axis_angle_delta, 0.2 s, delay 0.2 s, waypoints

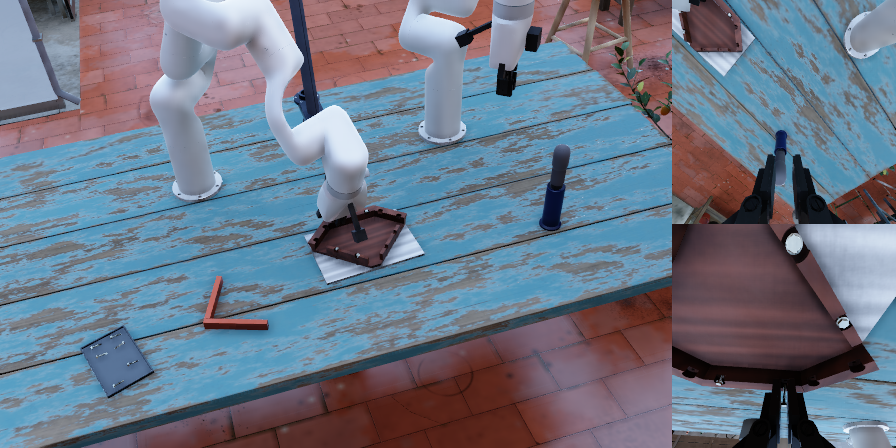R 361 -37 65, -42 -3 -91, 14 -99 -3, 6. L 390 328 338, 0 0 -100, -76 65 0, 17. Camera 1536 -289 1113, -73 15 -67, 27 96 -7

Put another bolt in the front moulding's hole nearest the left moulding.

right position: 0.0 0.0 -0.4; rotation: -0.28 -0.80 -0.53 0.1; gripper: 0.0
left position: 0.0 0.0 0.0; rotation: -0.45 0.88 -0.14 0.2
